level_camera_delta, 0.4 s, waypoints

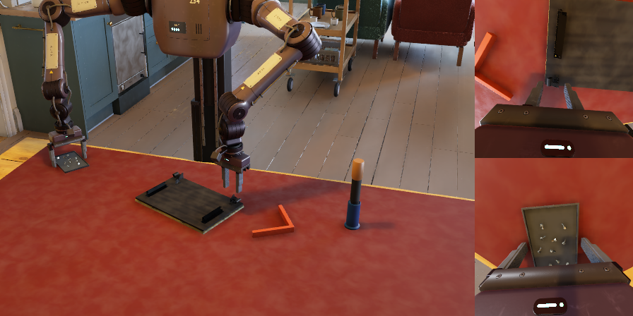R -648 994 1910, 0 100 -1, -80 0 -60, 110. L -21 921 1577, 0 100 0, -78 0 63, 42. Base. Camera 1007, 0 46 89, 100 1 0

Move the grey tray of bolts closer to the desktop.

R500500500500501500460 L500500500 B500500500
